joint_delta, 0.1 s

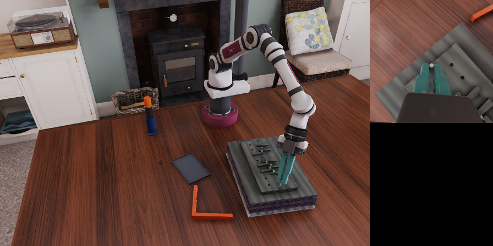R joints -11 46 81 -48 50 74, 548 14 878, 32 -33 -89, -79 -62 -6, 6. Camera 1127 -416 1604, -79 17 -59, 25 97 -5

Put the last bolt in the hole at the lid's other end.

R500503501499497504494
